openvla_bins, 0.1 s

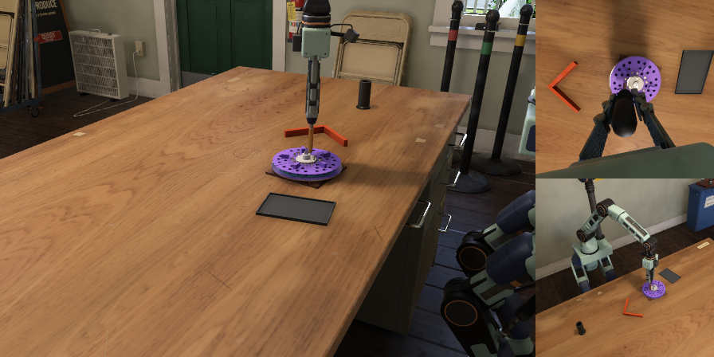R 104 -171 1206, -1 91 42, -4 42 -90, 32. Base. Camera 509, 1 -91 -42

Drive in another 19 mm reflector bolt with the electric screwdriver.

128 128 128 128 128 128 0 128 128 128
